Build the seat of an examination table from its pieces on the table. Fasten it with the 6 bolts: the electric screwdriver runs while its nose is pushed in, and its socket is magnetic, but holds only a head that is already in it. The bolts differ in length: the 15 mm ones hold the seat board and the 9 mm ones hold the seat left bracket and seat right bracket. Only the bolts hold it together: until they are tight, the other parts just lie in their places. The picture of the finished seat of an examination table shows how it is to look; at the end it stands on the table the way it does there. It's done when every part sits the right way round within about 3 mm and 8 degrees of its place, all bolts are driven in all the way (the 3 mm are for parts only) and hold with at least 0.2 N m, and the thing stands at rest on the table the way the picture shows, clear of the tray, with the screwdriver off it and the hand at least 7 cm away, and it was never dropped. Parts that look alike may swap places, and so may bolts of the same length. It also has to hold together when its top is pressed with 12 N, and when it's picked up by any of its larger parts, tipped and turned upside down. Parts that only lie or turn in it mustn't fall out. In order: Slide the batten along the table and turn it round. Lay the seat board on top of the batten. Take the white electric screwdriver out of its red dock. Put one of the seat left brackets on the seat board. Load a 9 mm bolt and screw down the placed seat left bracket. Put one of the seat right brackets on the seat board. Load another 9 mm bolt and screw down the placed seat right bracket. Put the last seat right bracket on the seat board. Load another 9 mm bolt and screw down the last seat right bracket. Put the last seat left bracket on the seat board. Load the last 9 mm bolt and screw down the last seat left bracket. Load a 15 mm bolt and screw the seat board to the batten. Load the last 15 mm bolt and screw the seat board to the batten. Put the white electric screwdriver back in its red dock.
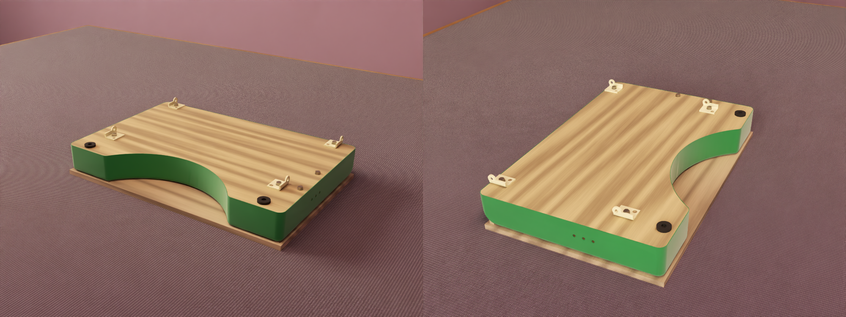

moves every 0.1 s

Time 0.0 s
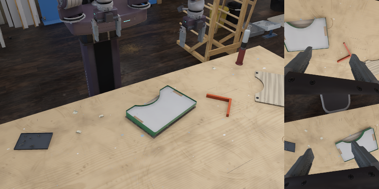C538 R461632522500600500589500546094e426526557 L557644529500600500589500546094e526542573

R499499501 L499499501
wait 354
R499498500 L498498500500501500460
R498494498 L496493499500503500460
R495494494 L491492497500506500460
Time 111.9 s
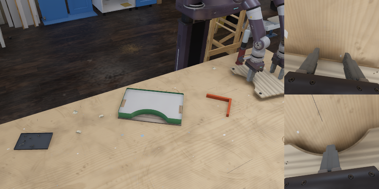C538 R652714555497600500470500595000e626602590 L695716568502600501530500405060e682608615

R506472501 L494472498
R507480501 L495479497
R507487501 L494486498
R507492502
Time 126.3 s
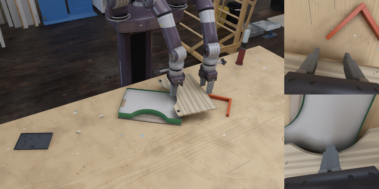C538 R534706509497600500472499596000e512595546 L578707521502600501527501404060e570600570

B495441498
B495447499
B496454499
B497462499
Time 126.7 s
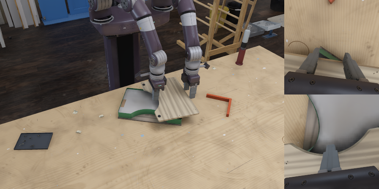C538 R513706501498600500472499596000e490595538 L557707513502600501527501404060e547600562

B498472499
B498481500
B499491500
hold
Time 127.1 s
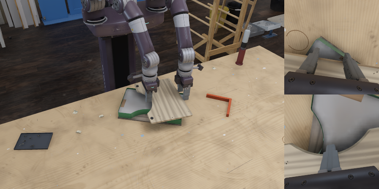C538 R507706498498600500473499596000e481595535 L551707510502600501527501404060e539600559

hold
hold
hold
hold
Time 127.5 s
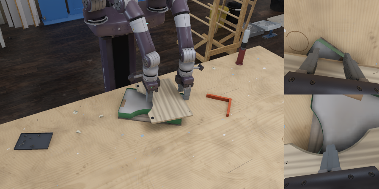C538 R507706499497600500473499596000e481595535 L551707510502600501527501404060e539600559

hold
hold
hold
hold
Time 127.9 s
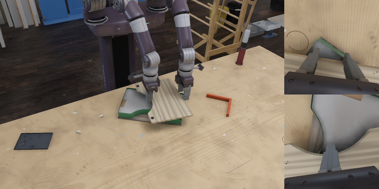C538 R507706499497600500473499596000e481595535 L551707510502600501527501404060e539600559

hold
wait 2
R507497501500498497500 L493498500499498502500
R506497500500496497500 L492498502499496502500
R505498498500494497500 L489498505499493502500
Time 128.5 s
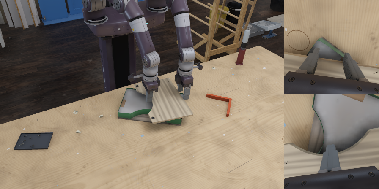C538 R507706498497600500469499595000e481595535 L551707512502600501531500405060e539600559

R505498497500491497500 L487498508499490502500
R505498497500488497500 L485498510499488502500
R505498496500487497500 L483498510499487502500
R505498496500487497500 L483497510499487502500
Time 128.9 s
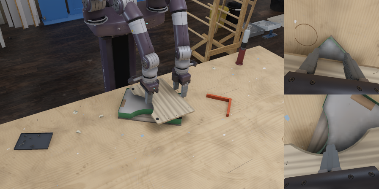C538 R506706495498600500453499588000e480596533 L547707517502600501548500412060e537596560

R505497496500486497500 L483497509499487502500
R505497497500486497500 L483497509499487502500
R504498497501486498500 L482497508499487502500
R504498498501487498500 L482497508499488502500
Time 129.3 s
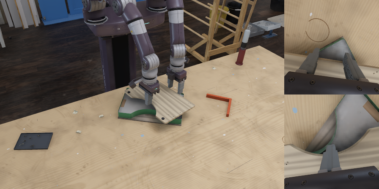C538 R506705493498600500435499576000e480597532 L541707522501600501565500424060e534592561

R504498498500487497500 L482497508499488502500
R505498499500486497500 L481497508499488502500
R504499499501486498500 L480496509499487501500
R505499499501486498500 L479496507498488501500
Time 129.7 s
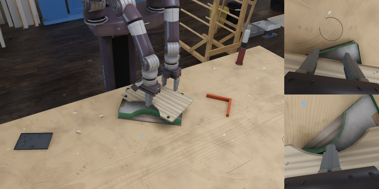C538 R507705491498600499421499561000e480598532 L534706527501600502580500440061e530589562

R505499500501486498500 L479498506498488501500
R505499500501487499500 L480498505498488501500
R505500501501487499500 L480498505499488502500
R505499501501486499500 L480497504498488502500
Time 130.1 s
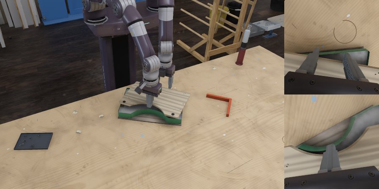C538 R508706489499600499410499544000e480600531 L527707531500600502591500458060e525588562

R504498501501486499500 L480497502498488501500
R503499500501486499500 L481498504499488500500
R502500499500486499500 L482499506500487500500
R502501500500488499500 L484501505500488501500
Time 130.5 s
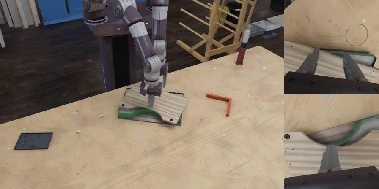C538 R510706489500600499403500524000e480601531 L519706532501600500597500476060e520586563

R502501500500490500500 L486502504500490501500
R501503501500494500500 L491504502500494500500
R500505501 L496506500
R499504501500499500500 L499505500
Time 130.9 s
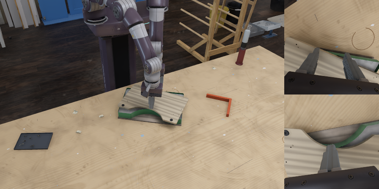C538 R510708489500600500401500517000e481603531 L516709532500600501599500483060e517588562

hold
R500499501
hold
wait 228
R499499501500502500500 L502500501500501500500
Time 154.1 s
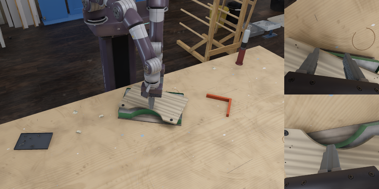C538 R510708489500600500401500517000e481603531 L516709532500600501598500483060e517588562

R498500500500504500500 L505500501500503501500
R496501500500507500500 L509500500500506501500
R495500500499509500500 L512500499499509500500
R494500499499511500500 L513499499499511500500
